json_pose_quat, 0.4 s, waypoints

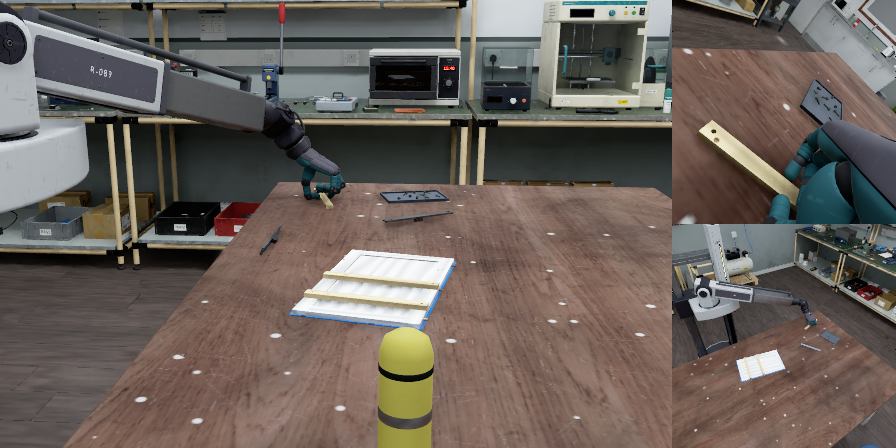R 461 733 756, 0 0 -100, 96 27 0, 4, tips 17 32 104, 18 65 104, 6 36 87, -8 32 78, -18 32 71. Base. Camera 653 -992 1165, -9 96 -26, 100 9 0
{"arm": {"position": [0.461, 0.733, 0.756], "rotation": [0.001, 0.606, 0.796, 0.000], "gripper": 0.004, "thumb": [0.017, 0.032, 0.104], "index": [0.018, 0.065, 0.104], "middle": [0.006, 0.036, 0.087], "ring": [-0.008, 0.032, 0.078], "little": [-0.018, 0.032, 0.071]}, "base": [0.000, 0.000, 0.000]}

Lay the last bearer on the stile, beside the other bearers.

{"arm": {"position": [0.461, 0.733, 0.752], "rotation": [-0.005, 0.606, 0.795, -0.005], "gripper": 0.000, "thumb": [0.018, 0.036, 0.102], "index": [0.019, 0.059, 0.103], "middle": [0.006, 0.035, 0.084], "ring": [-0.008, 0.031, 0.075], "little": [-0.018, 0.032, 0.068]}}
